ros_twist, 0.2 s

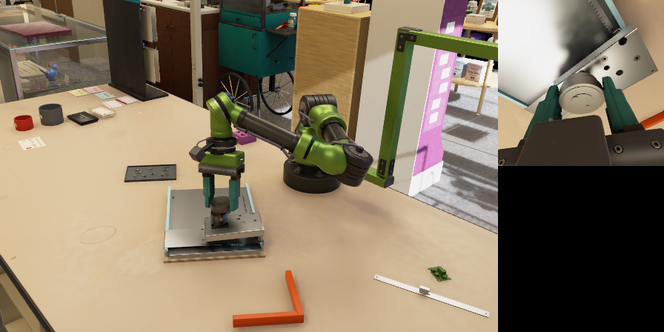R 382 55 89, 14 16 -98, -44 89 9, 52. Camera 991 820 658, -60 -67 -44, -75 66 2

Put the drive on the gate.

twist: {linear: {x: 0.000, y: 0.000, z: -0.015}, angular: {x: 0.00, y: 0.00, z: 0.00}}
gripper: {position: 0.042}
